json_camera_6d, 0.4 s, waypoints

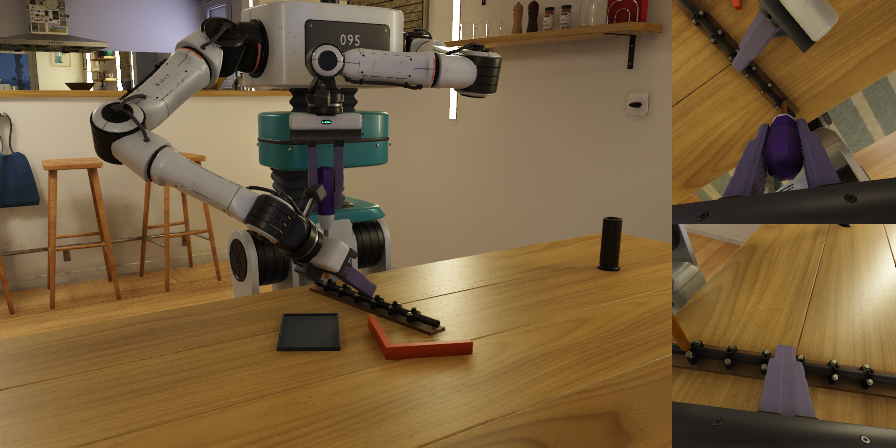R 56 115 1120, 61 48 63, 66 15 -74, 0. L -19 -39 1175, 1 98 20, -99 3 -10, 32. Base. Camera 379, 0 -98 -20
{"right": {"position": [0.056, 0.115, 1.120], "rotation": [0.450, -0.864, 0.226, 0.656, 0.148, -0.740], "gripper": 0.000}, "left": {"position": [-0.019, -0.039, 1.175], "rotation": [0.107, 0.200, -0.974, -0.994, 0.027, -0.103], "gripper": 0.032}, "base": [0.000, 0.000, 0.000]}

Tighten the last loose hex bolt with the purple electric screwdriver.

{"right": {"position": [0.054, 0.121, 1.122], "rotation": [0.461, -0.857, 0.233, 0.657, 0.153, -0.739], "gripper": 0.000}, "left": {"position": [-0.021, -0.034, 1.170], "rotation": [0.100, 0.199, -0.975, -0.995, 0.025, -0.097], "gripper": 0.000}, "base": [0.000, 0.000, 0.001]}
